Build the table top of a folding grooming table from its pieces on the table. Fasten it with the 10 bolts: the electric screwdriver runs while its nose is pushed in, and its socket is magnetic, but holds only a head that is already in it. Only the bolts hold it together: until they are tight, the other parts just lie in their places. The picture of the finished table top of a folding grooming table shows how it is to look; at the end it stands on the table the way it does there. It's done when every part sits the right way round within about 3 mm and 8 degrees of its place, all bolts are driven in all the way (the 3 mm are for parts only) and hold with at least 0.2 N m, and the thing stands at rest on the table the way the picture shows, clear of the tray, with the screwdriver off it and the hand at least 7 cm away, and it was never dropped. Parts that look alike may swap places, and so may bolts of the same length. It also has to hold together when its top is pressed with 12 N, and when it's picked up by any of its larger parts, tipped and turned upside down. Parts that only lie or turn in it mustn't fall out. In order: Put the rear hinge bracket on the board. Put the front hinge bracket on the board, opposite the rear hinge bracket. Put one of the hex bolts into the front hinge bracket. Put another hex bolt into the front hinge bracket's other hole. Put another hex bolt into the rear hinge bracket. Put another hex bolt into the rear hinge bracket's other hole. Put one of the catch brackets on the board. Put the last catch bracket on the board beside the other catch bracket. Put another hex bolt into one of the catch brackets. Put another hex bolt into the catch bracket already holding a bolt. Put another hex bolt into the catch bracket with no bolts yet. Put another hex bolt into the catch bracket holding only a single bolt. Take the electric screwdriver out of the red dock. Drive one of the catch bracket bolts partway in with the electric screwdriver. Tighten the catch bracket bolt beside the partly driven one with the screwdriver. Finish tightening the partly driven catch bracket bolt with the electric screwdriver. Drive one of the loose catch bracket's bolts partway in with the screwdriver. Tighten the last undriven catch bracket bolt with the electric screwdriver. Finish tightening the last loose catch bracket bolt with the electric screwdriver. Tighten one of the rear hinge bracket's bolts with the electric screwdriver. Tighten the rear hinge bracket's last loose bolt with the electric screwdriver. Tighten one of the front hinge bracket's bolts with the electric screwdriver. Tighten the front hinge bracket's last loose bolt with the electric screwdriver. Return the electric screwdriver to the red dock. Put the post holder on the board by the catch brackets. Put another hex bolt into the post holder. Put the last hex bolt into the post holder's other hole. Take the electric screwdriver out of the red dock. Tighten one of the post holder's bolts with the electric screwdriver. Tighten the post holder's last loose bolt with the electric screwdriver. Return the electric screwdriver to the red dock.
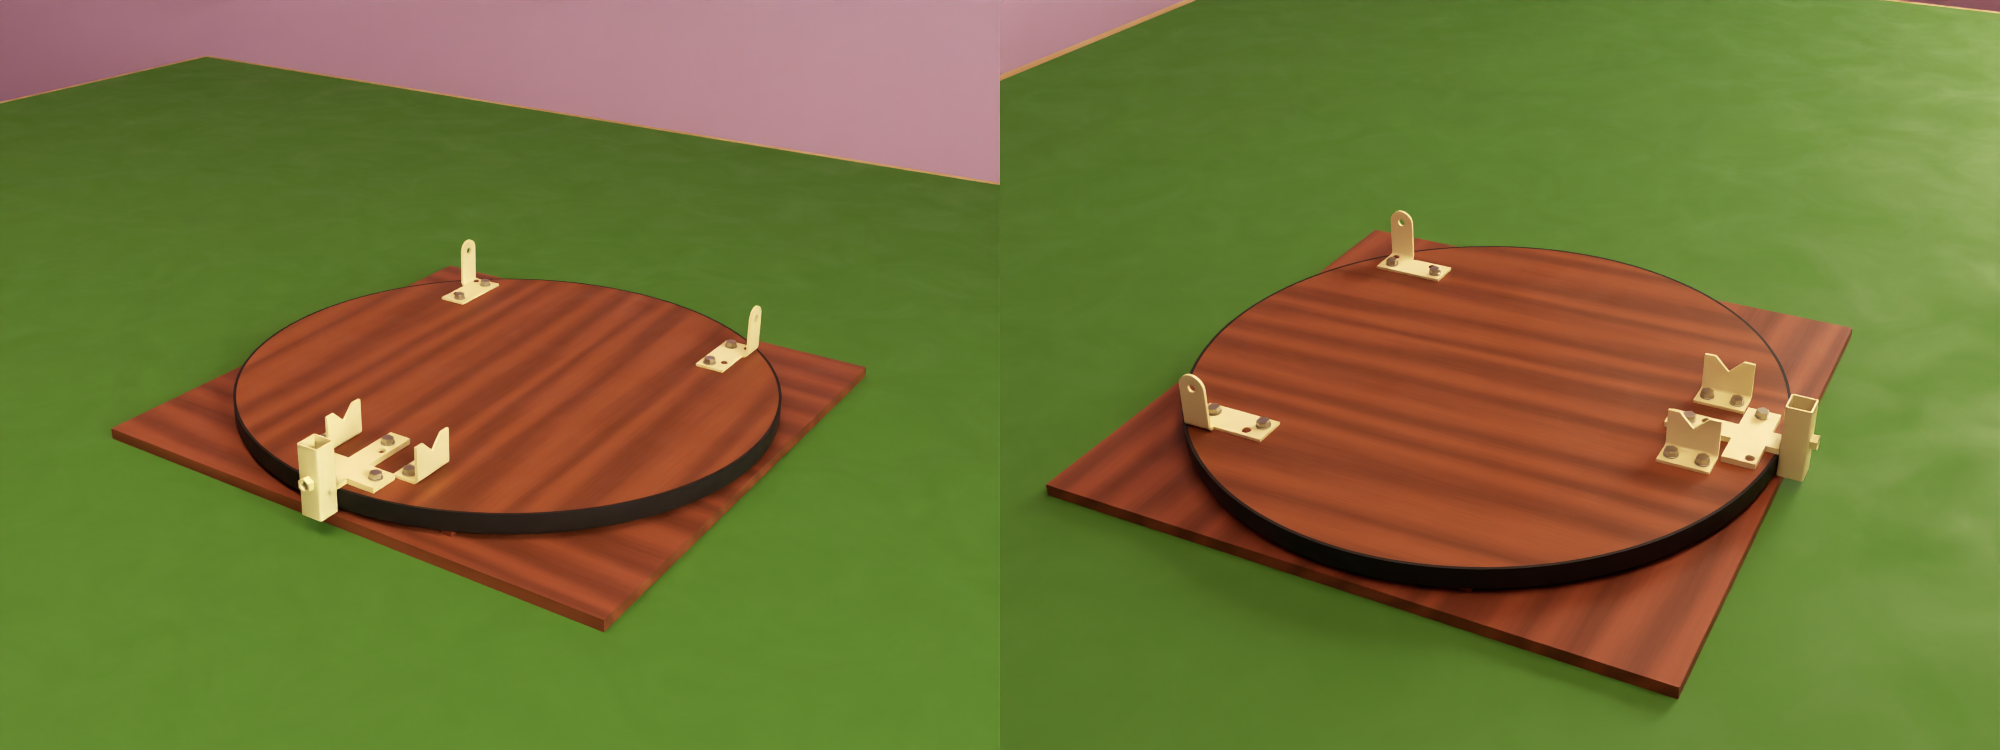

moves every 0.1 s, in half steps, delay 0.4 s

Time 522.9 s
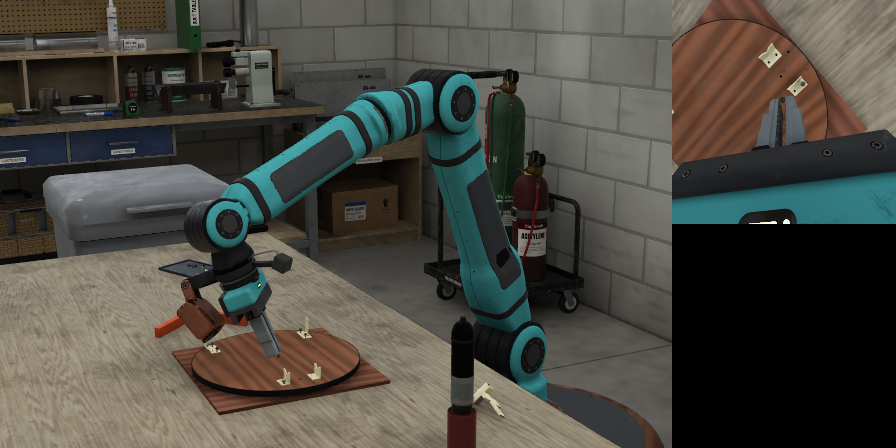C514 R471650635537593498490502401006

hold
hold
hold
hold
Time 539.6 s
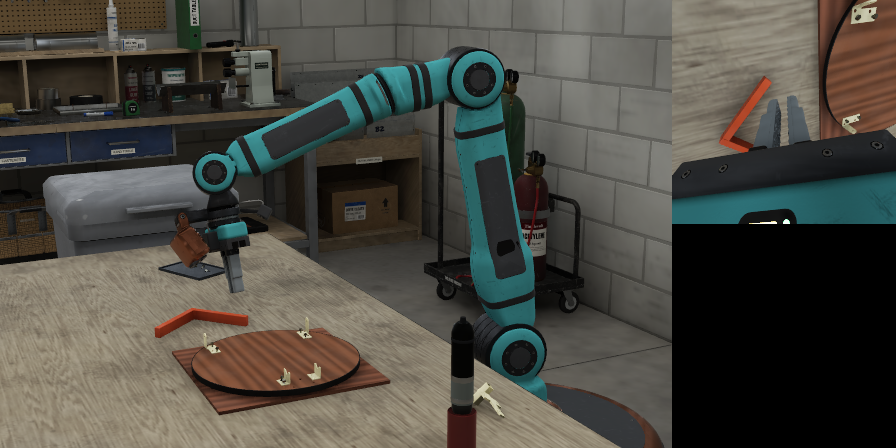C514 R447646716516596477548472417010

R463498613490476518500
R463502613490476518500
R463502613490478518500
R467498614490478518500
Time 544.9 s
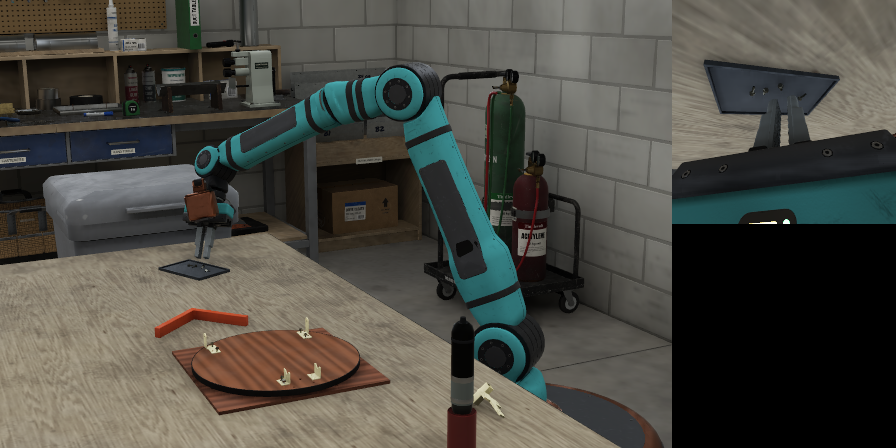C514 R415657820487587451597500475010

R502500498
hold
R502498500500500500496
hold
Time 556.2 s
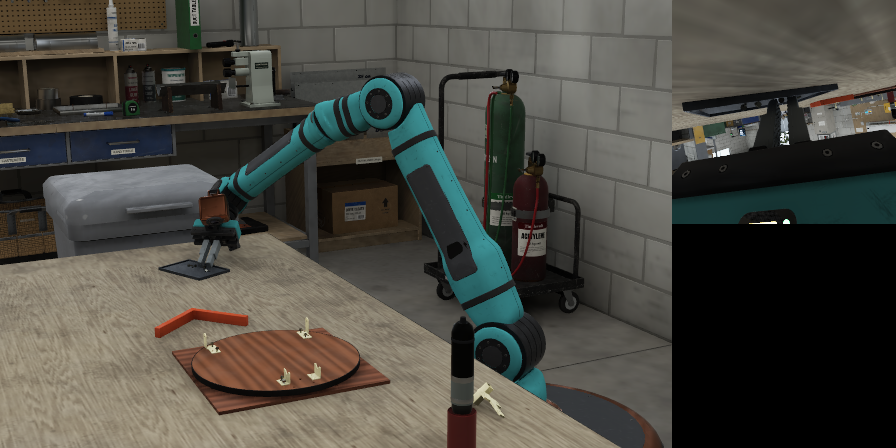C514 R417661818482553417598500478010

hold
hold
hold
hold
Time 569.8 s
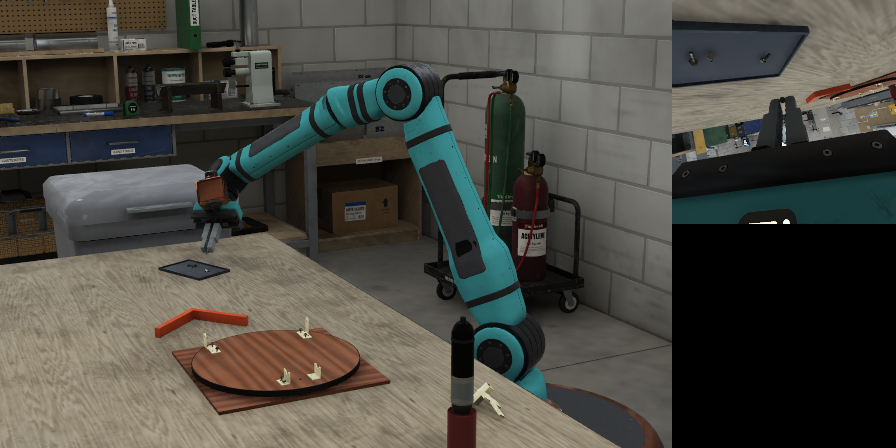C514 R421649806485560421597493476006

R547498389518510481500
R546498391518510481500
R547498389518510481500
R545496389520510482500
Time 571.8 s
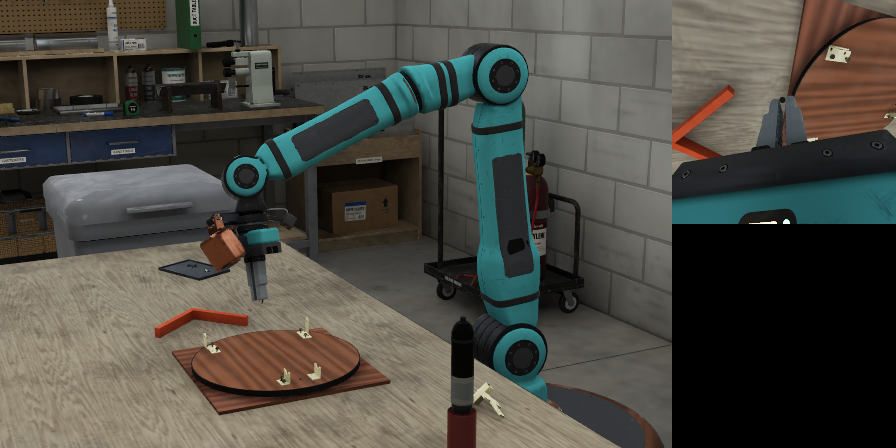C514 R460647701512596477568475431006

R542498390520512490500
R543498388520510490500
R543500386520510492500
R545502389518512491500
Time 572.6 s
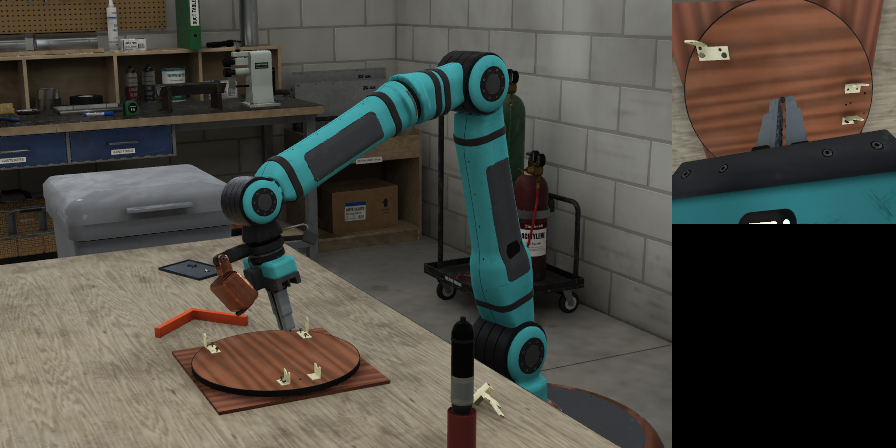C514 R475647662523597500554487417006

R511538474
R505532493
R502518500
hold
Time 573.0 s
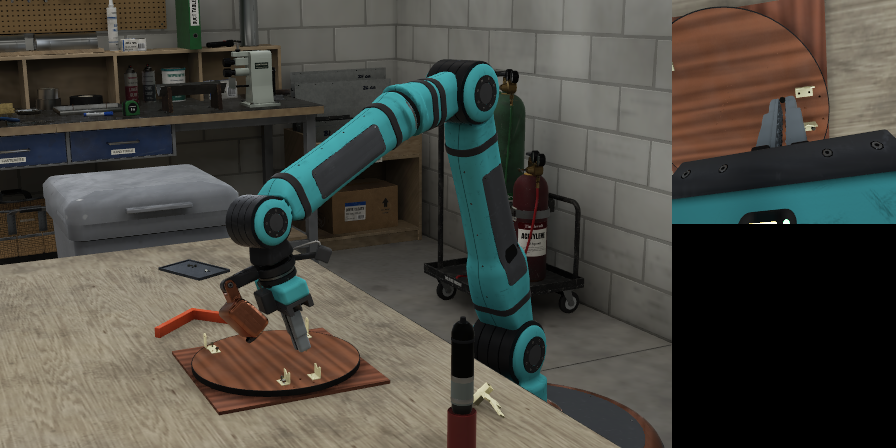C514 R482649642527596510548495412006

hold
hold
hold
hold
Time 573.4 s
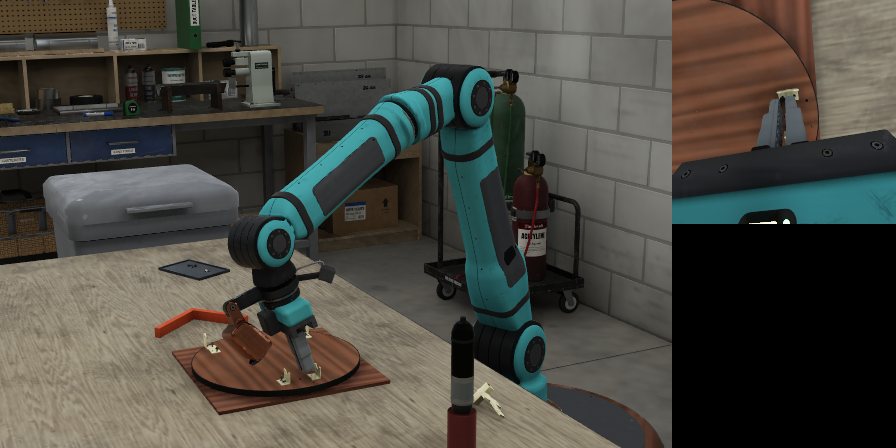C514 R484656637528595511547496412006

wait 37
R502498502
R502502502
R502504502
R502504502
R502502502500502500500
R502502502
R502502502
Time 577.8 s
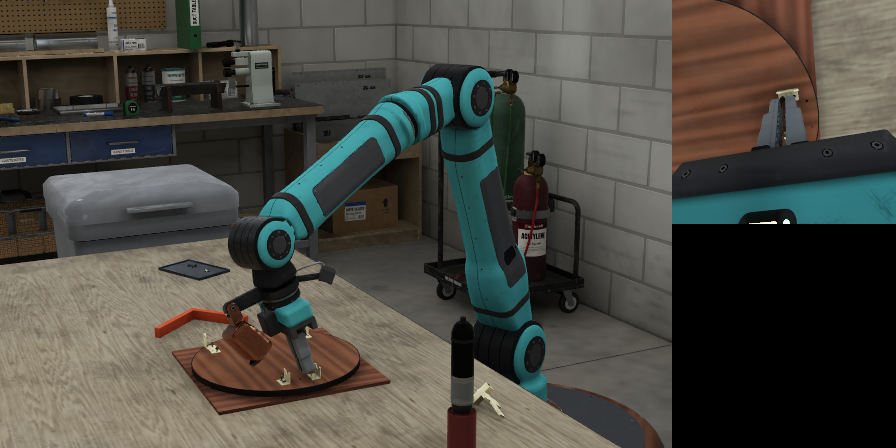C514 R484657637528595511547496412006

hold
hold
hold
R502498502
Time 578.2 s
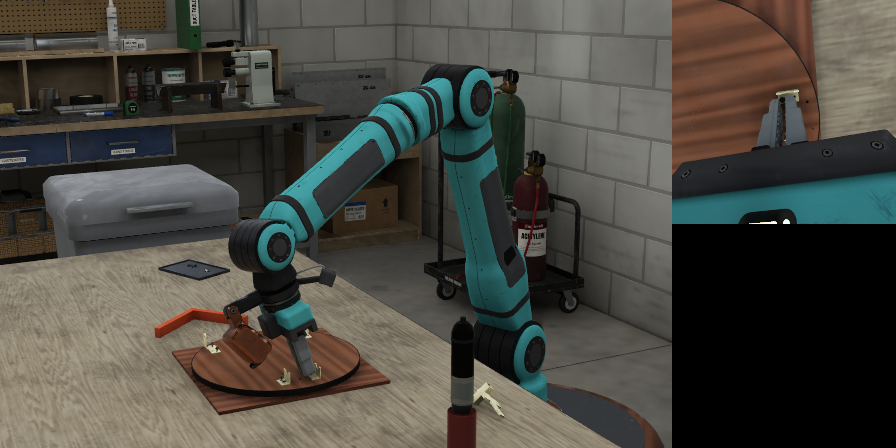C514 R484658637528595510546496412006

hold
hold
hold
hold
hold
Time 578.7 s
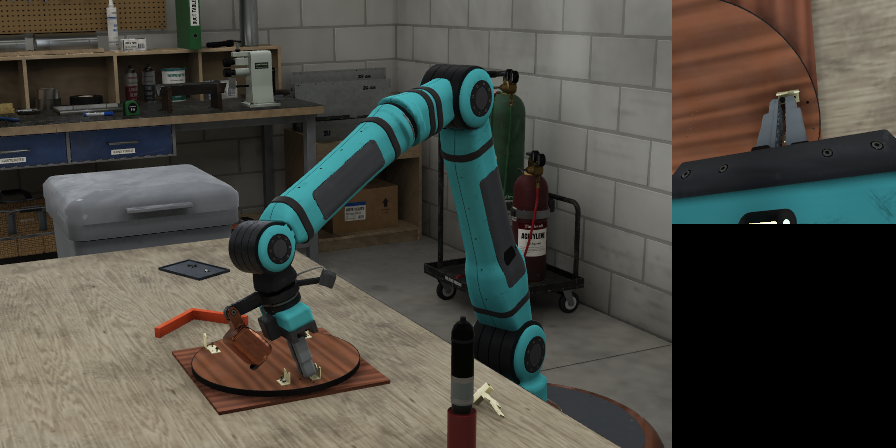C514 R484658637529595510546496411006

hold
hold
hold
hold
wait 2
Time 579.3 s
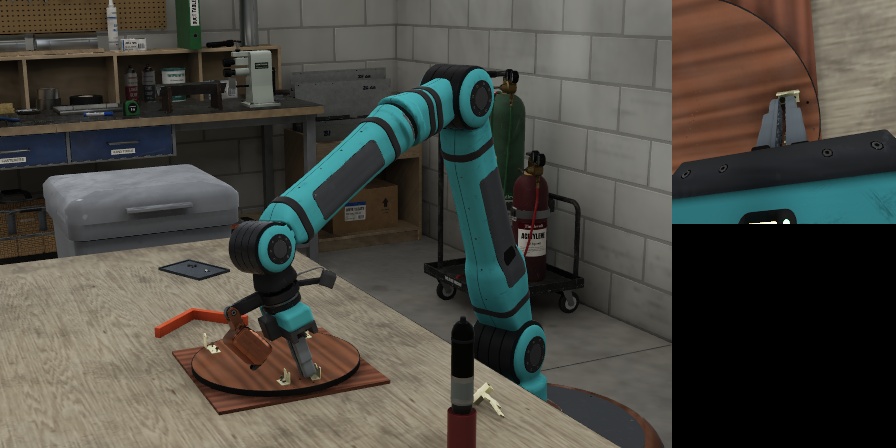C514 R484658637529595510546496411006

hold
hold
hold
hold
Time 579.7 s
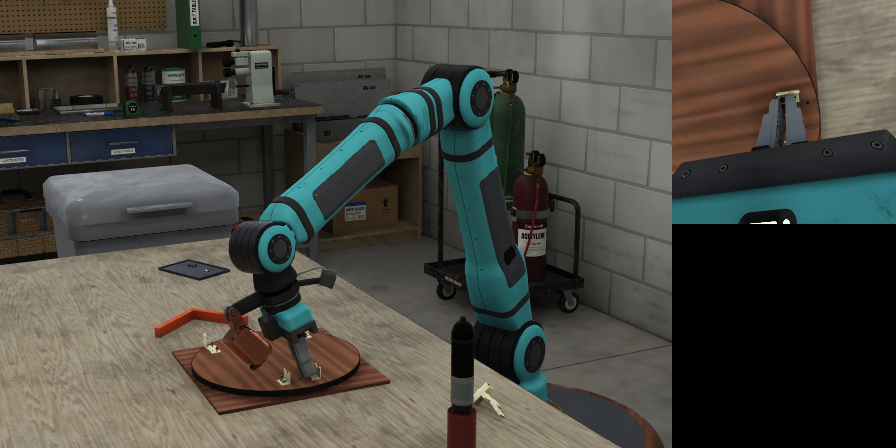C514 R484658637529595510546496411006

hold
hold
hold
hold
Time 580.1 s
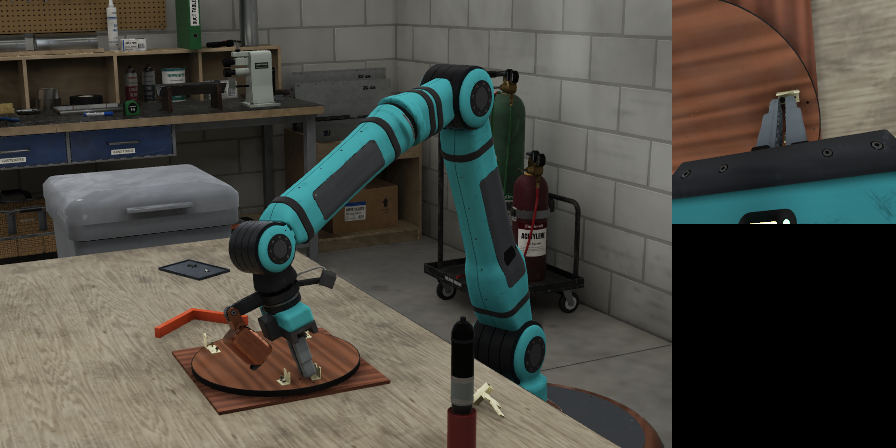C514 R484658637529595510546496411006

hold
hold
hold
hold
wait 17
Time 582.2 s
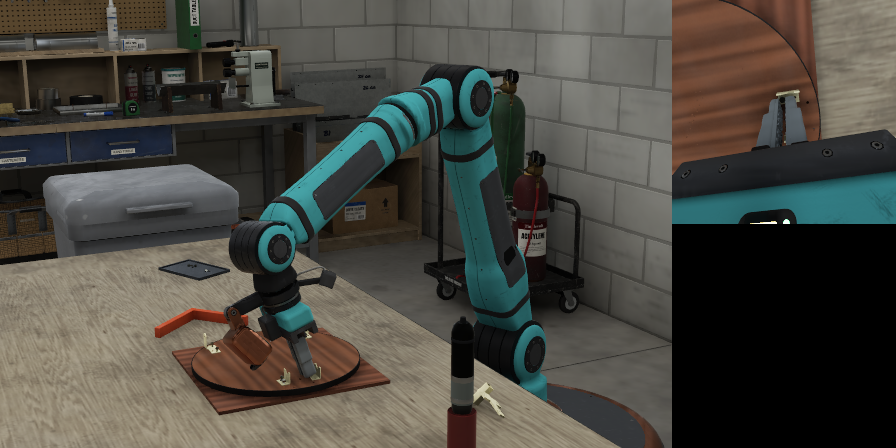C514 R484658637529595510546496411006

hold
hold
hold
hold
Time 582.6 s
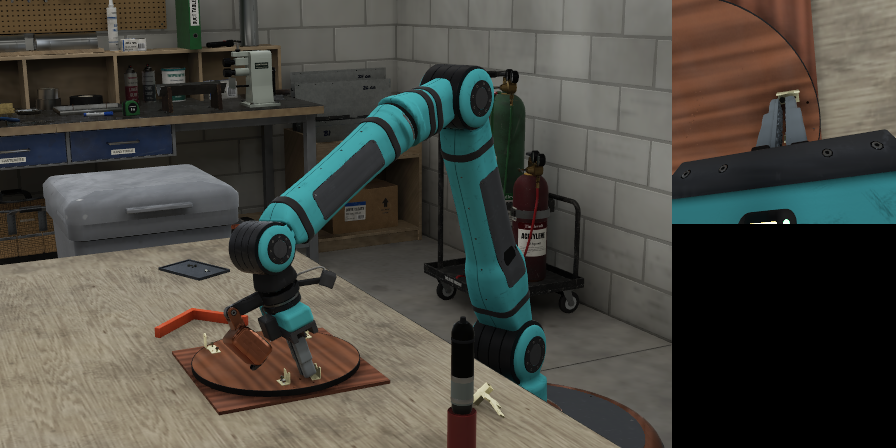C514 R484658637529595510546496411006

hold
hold
hold
hold
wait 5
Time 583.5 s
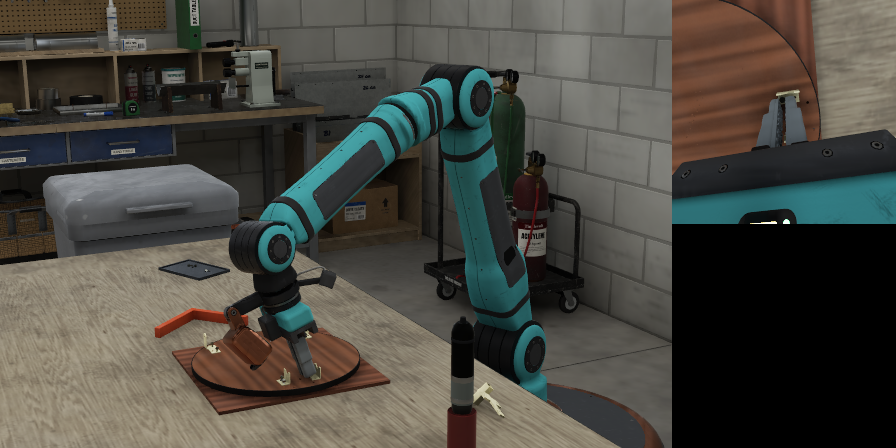C514 R484658637529595510546496411006

hold
hold
hold
hold
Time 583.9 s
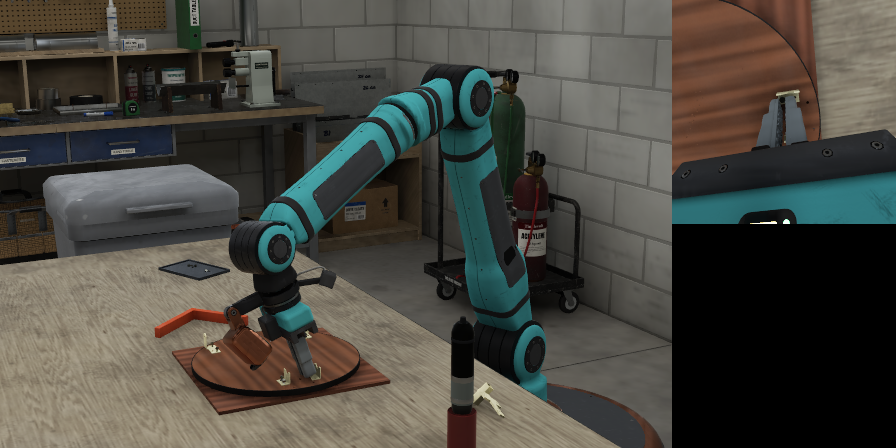C514 R484658637529595510546496411006

hold
hold
hold
hold
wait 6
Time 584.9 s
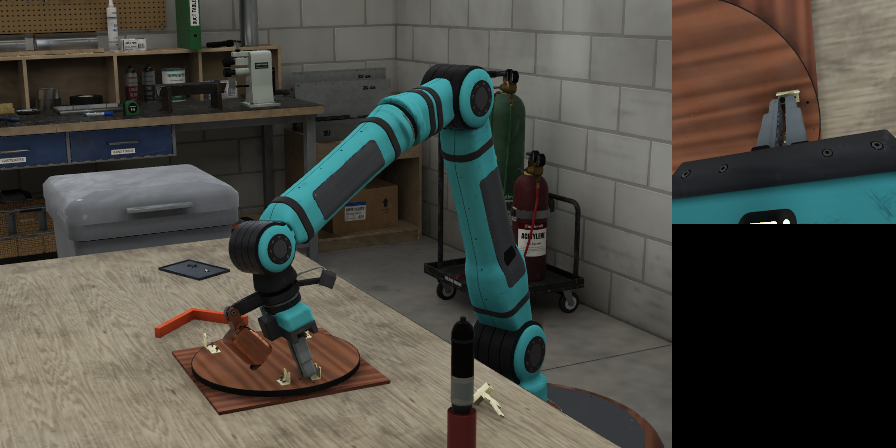C514 R484658637529595510546496411006

hold
hold
hold
hold
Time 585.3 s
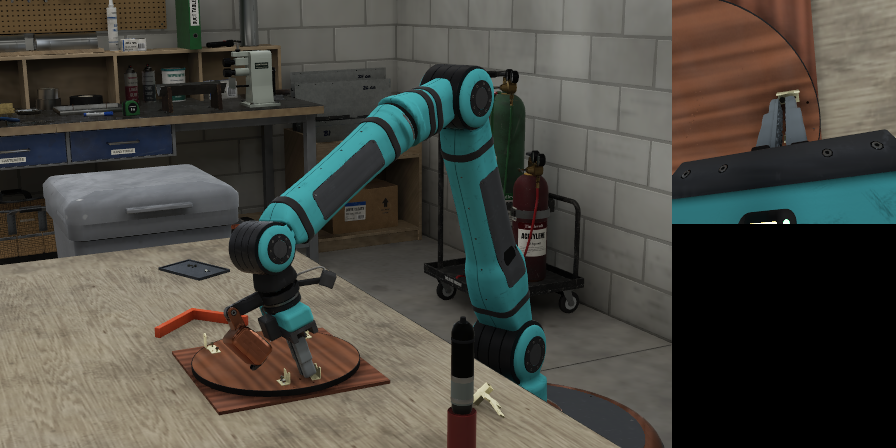C514 R484658637529595510546496411006

hold
hold
hold
hold
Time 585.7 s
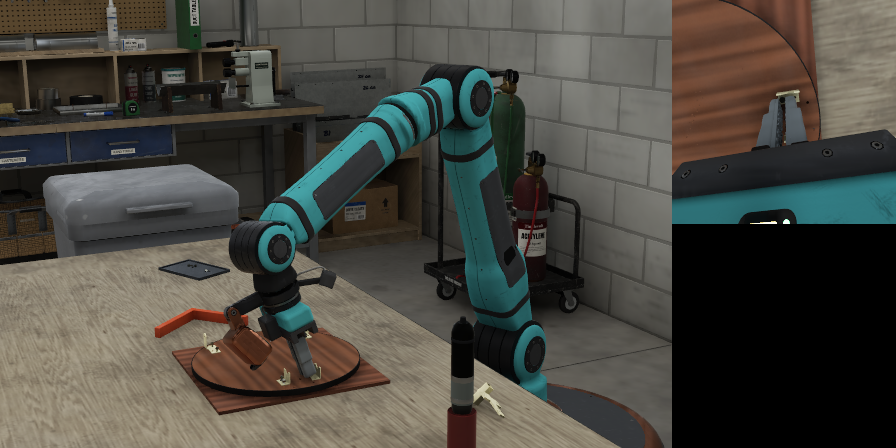C514 R484658637529595510546496411006

hold
hold
hold
hold
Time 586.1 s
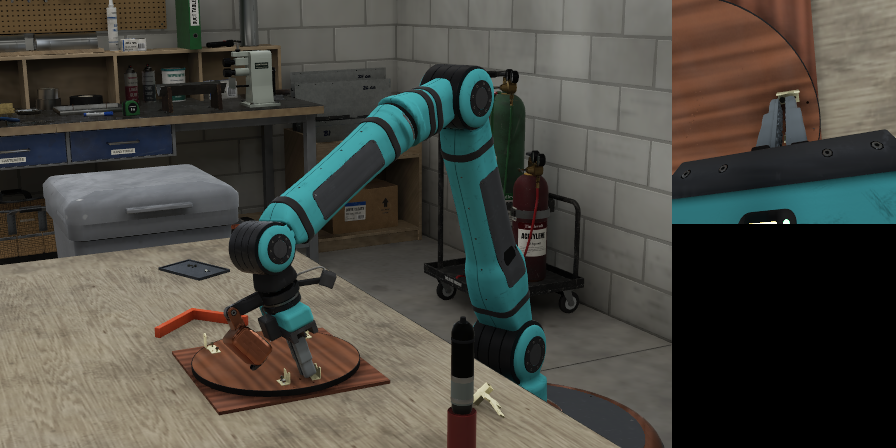C514 R484658637529595510546496411006

hold
hold
hold
hold
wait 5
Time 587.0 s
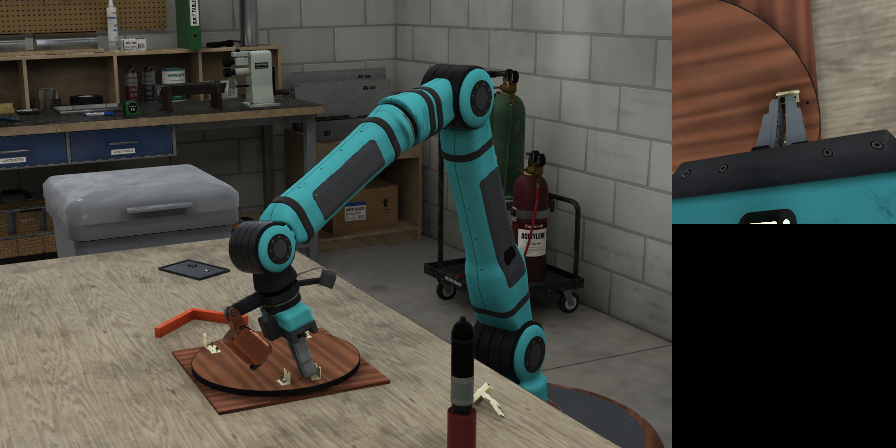C514 R484658637529595510546496411006

R500498500500500500504
hold
R500486502
R502464502
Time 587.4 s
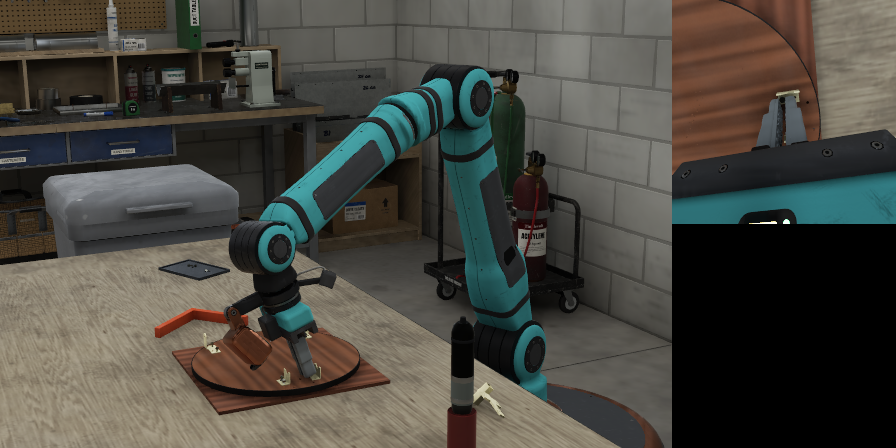C514 R484658637529595510546496411006

R496444518502506500500
R490436541506520501500
R480448567510532502500
R471470584512538502500
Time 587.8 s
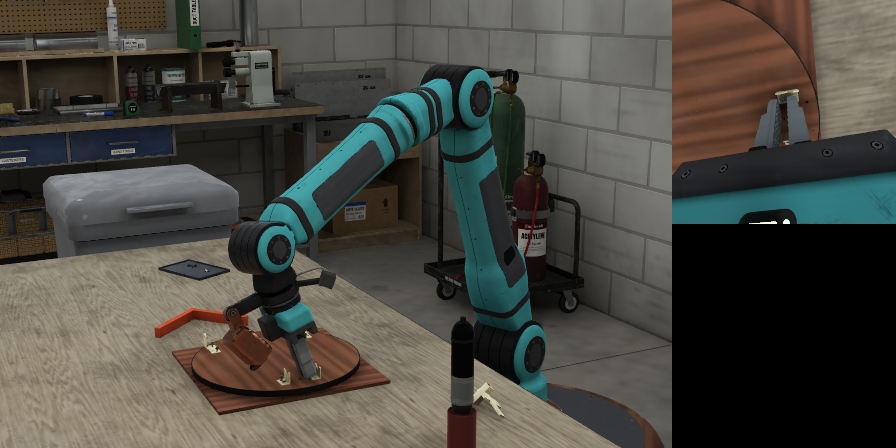C514 R484658637529595511546496411010

R467488591514540503500
R467498591514542501500
R470498590514542501500
R470496590514540503500
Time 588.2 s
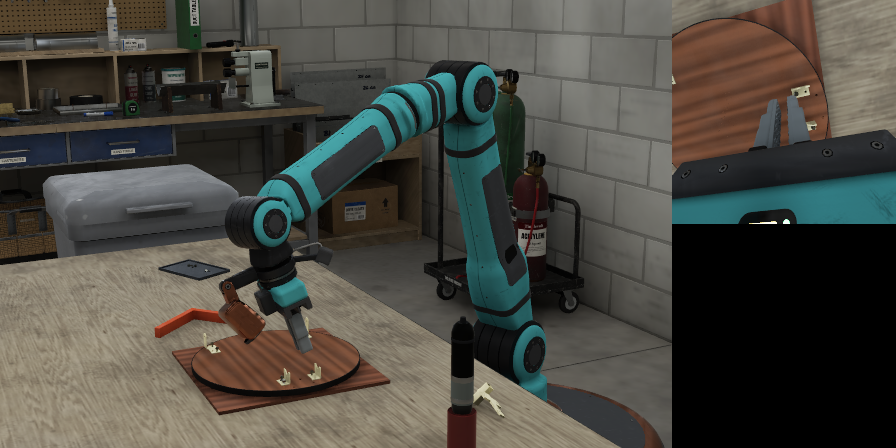C514 R483648643529595510536499407010

R470494588516540503500
R470494588516540503500
R470496586516540503500
R469498582516540503500
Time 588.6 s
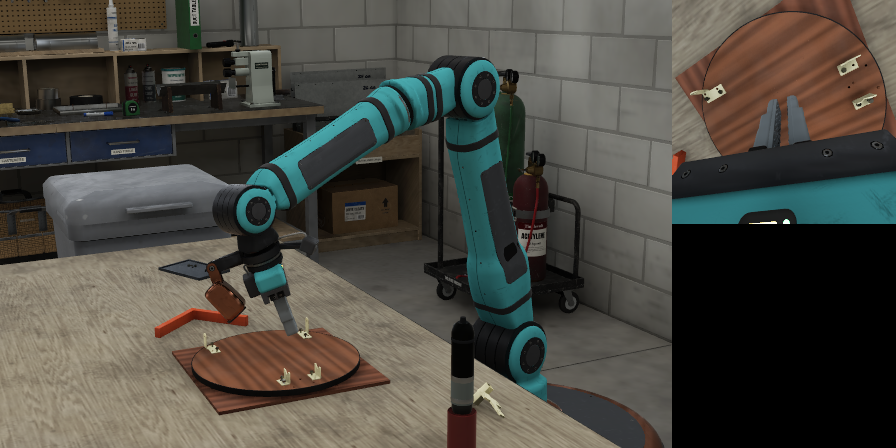C514 R477647657531595510514506401010

R470498580516540503500
R470500580516540501500
R472500580516540501500
R474500580518540502500
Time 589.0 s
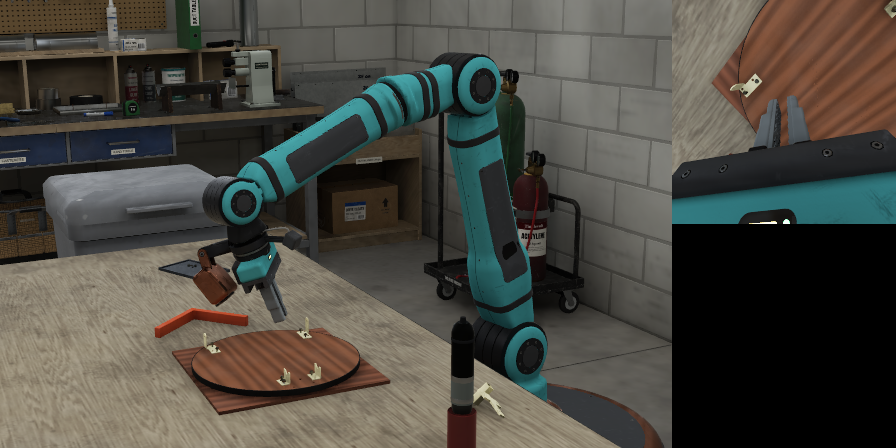C514 R471646676532594510484516403010

R474498580518540504500
R472498578518540504500
R472498576516540503500
R473498574516540501500
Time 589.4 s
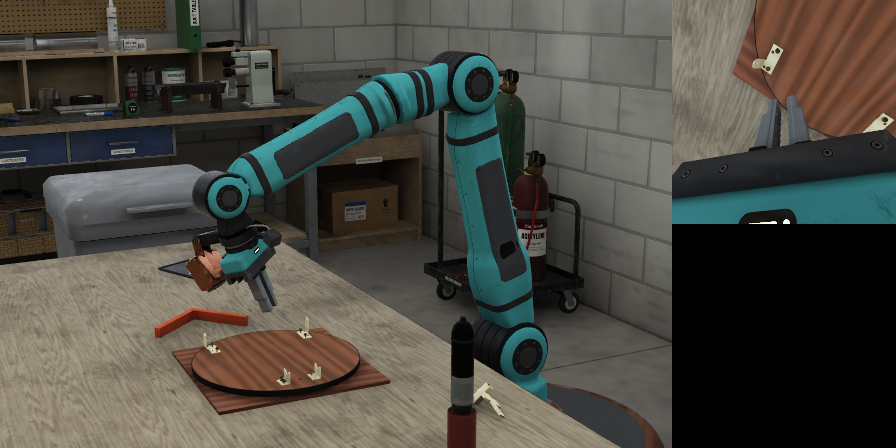C514 R465647691534593510458525412010

R473498572518540502500
R474498570518540502500
R474498570518538504500
R473498572518538504500
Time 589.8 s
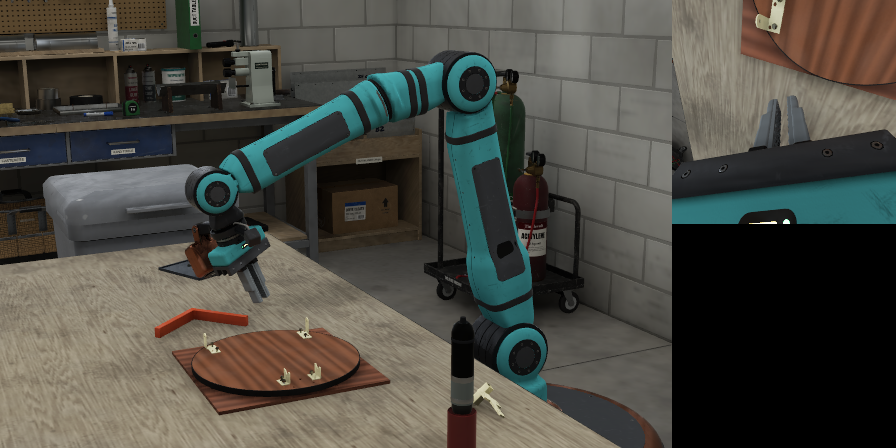C514 R460647705536593510437532430010

R475498573518538502500
R475498573518540502500
R476498571518540502500
R476496571520540502500
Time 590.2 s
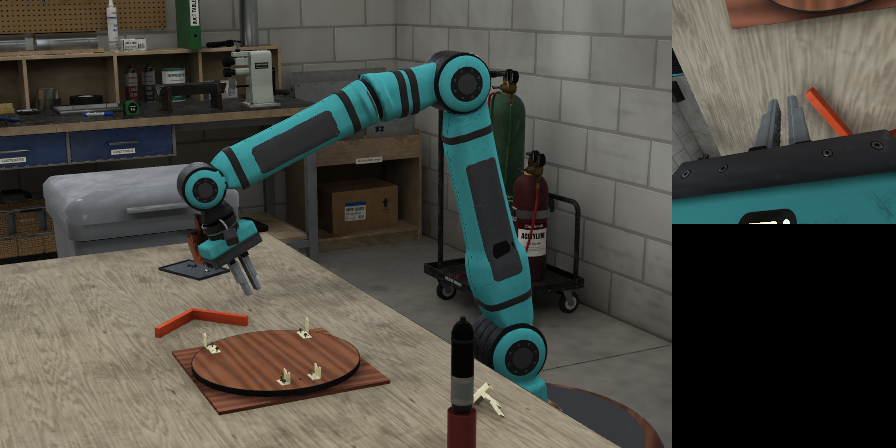C514 R455647719538592510421538452010

R476498571520538502500
R475498573520538502500
R475498573518538502500
R475498573518538502500
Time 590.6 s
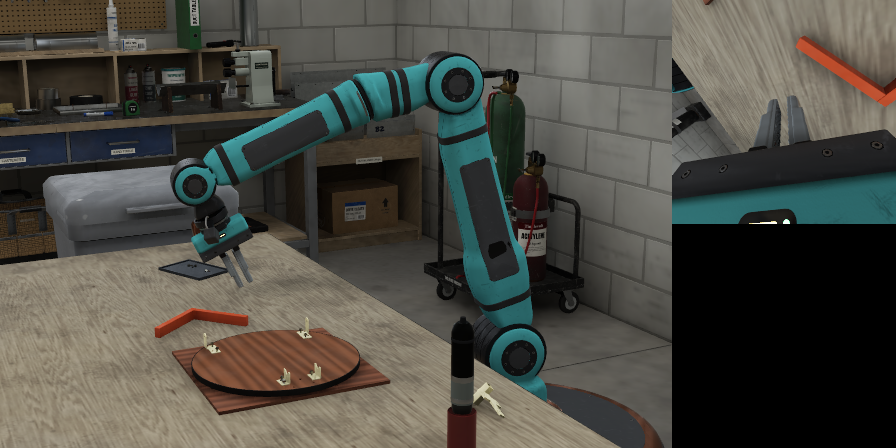C514 R450647731539591510412540475010

R475496574520538502500
R474496576520538502500
R474496576520540502500
R472500576520540502500
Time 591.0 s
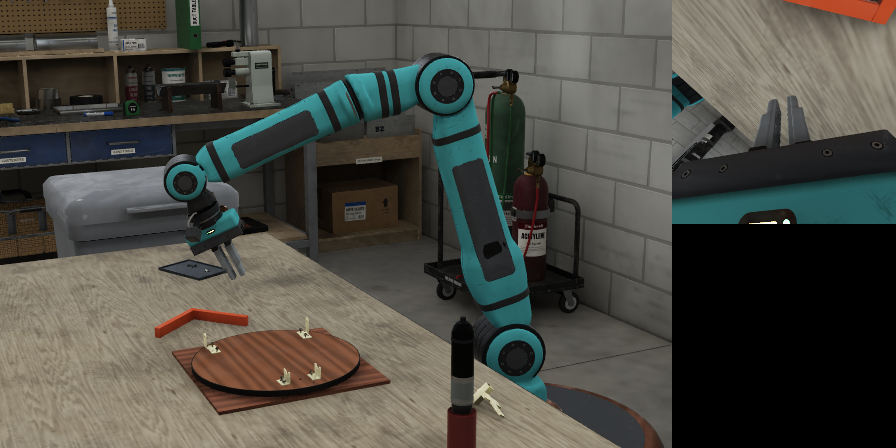C514 R445647746541590511409541507010

R472498576520538502500
R472498576520538502500
R474496576520538502500
R472498578522538502500
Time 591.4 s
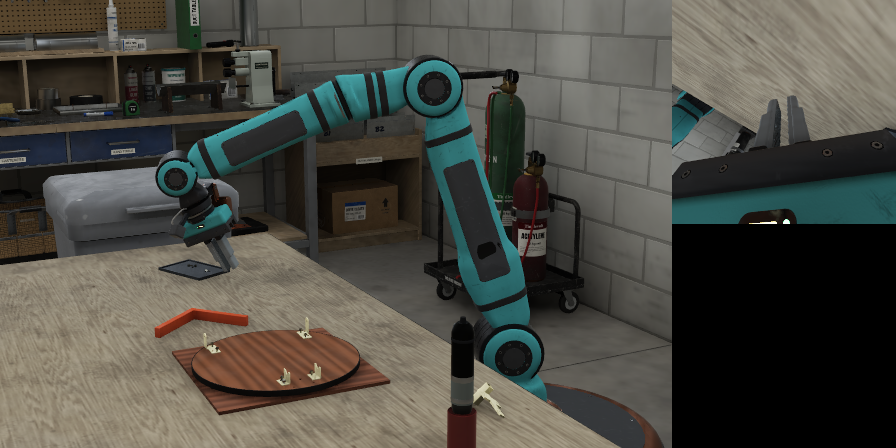C514 R440647760543590511414537535010

R474498580522538502500
R471498584522538502500
R472498586520538502500
R472496588522538502500
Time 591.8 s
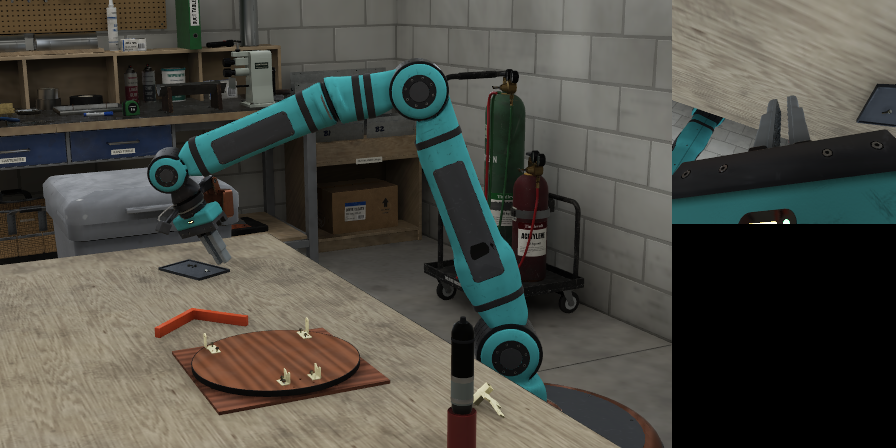C514 R434647775545589510426530560010

R470500586522536502500
R466504589522536502500
R468516579520534502500
R475534562518532502500
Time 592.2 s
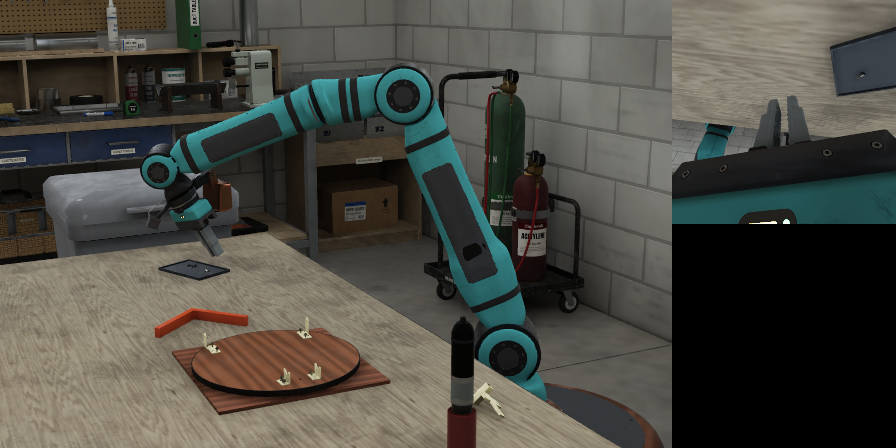C514 R428647791546588511443520580010

R486544538516526501500
R494544517512520500500
R501532504508512502500
R502516500504506501500
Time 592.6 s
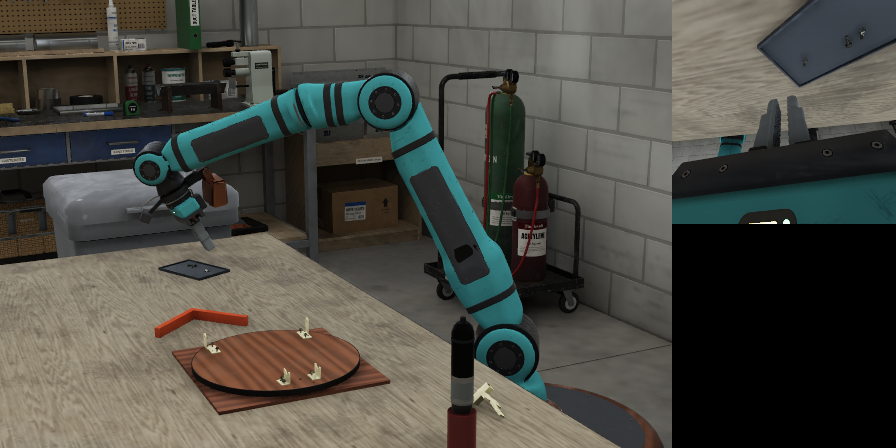C514 R422648807548587511464508593010

hold
hold
hold
hold
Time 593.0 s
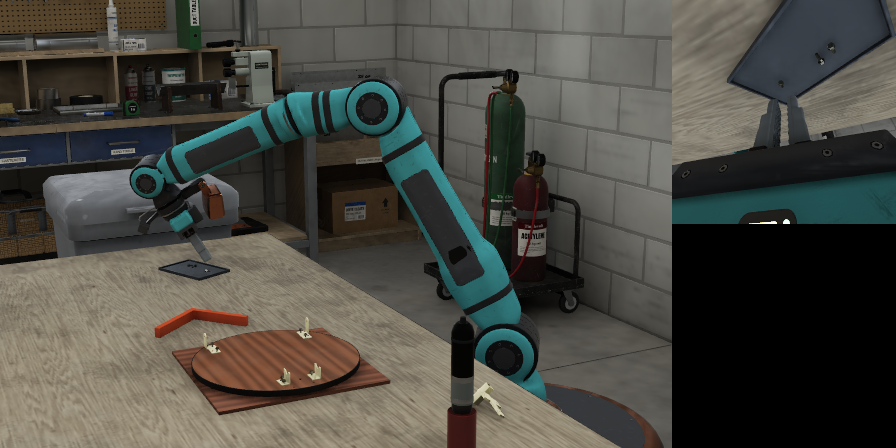C514 R420657812549586511478500598010

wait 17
R504504501
R506518501
R506524501
R504524499
R502514498500498502500
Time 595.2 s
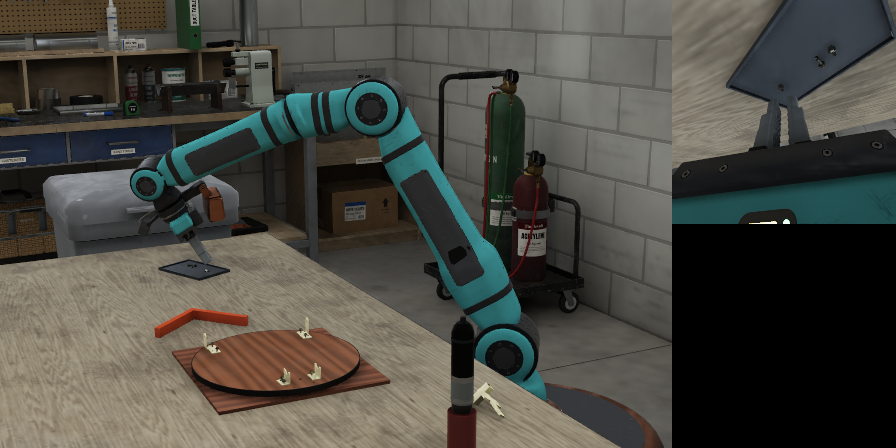C514 R420657812549586511479500598010

R502506498
hold
R502498498500500500496
hold
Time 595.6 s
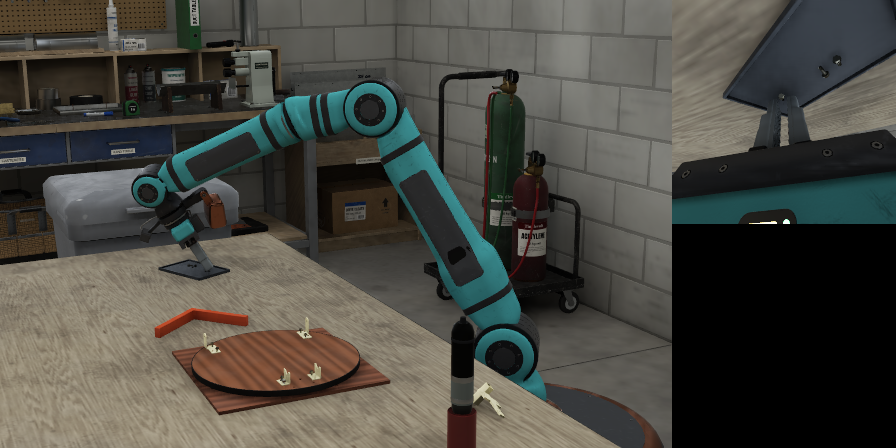C514 R420661812549586511479500598010

R502498498500500500497
hold
R502498500
hold
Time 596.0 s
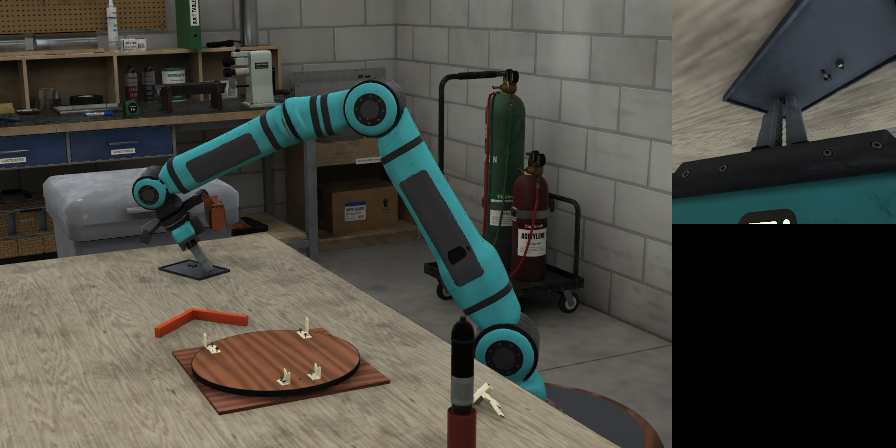C514 R421662812549587511478500598006

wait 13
R496494499500496500500
R484488501500486502500
R473484503500474502500
R467488502500464502500
R467494503500458502500
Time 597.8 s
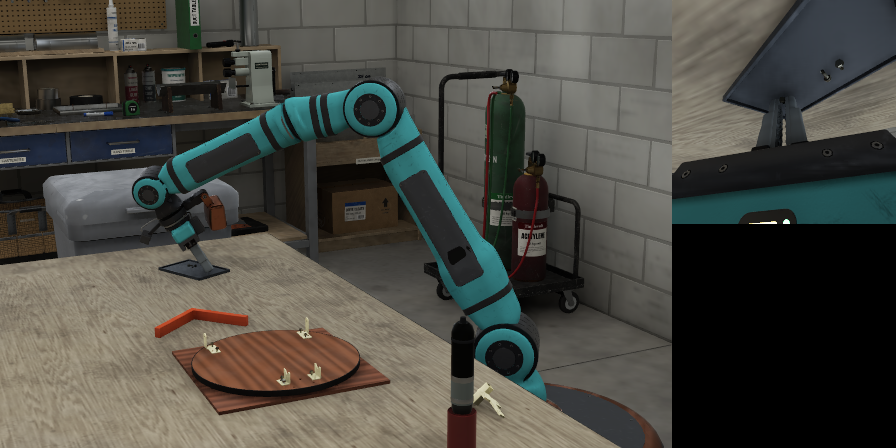C514 R420662812549587511478500597006

R465498501502456502500
R469502502502460500500
R473508503502468500500
R481510502500480500500
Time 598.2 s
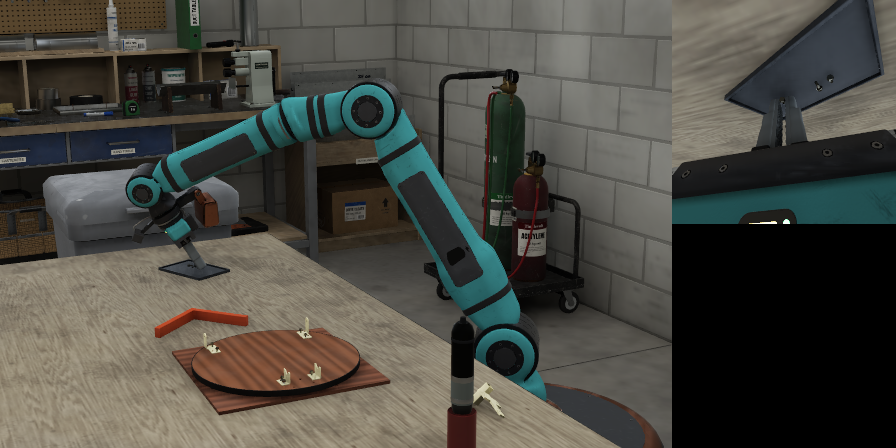C514 R415661813545587519461500592006

hold
hold
hold
hold
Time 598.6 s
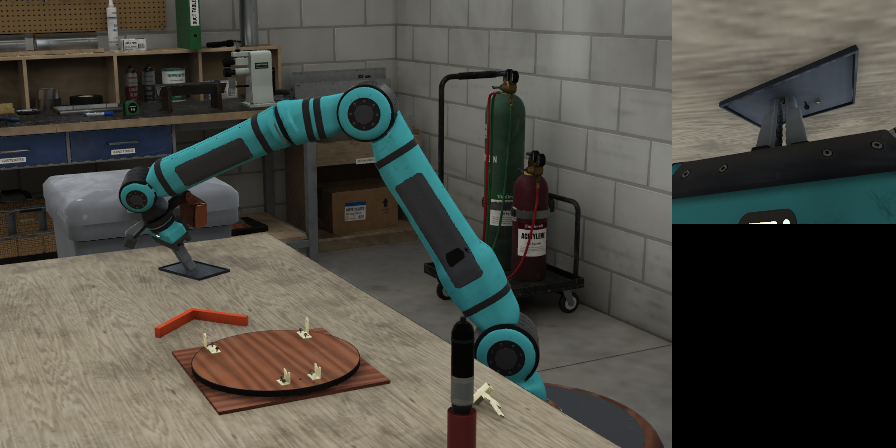C514 R409662813540587530440500580006

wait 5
R502498500500500500504
hold
hold
R502488500505500495500
R502476500511500488500
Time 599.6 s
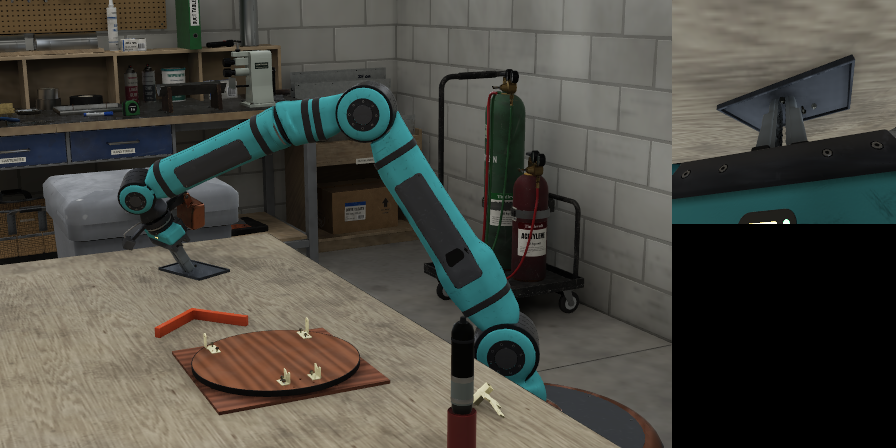C514 R408662813539587531438500579006

R502468498516500481500
R503468496519502475500
R503476496516502481500
hold
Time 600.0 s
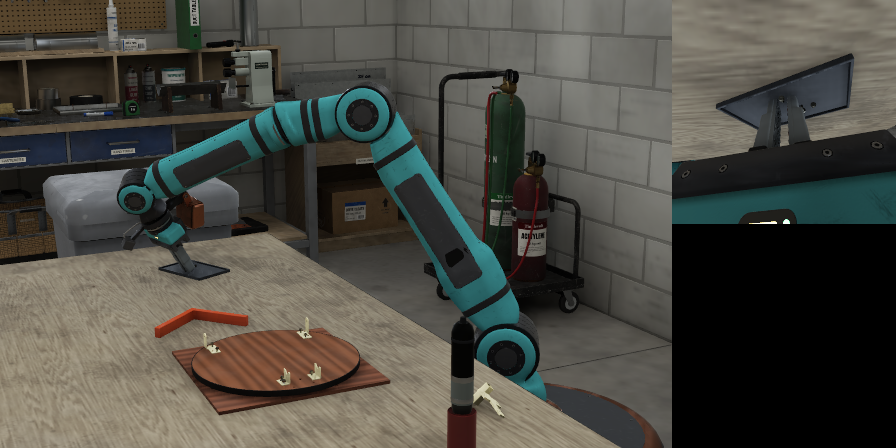C514 R408662814540586531438500579010

hold
R502496500
hold
hold
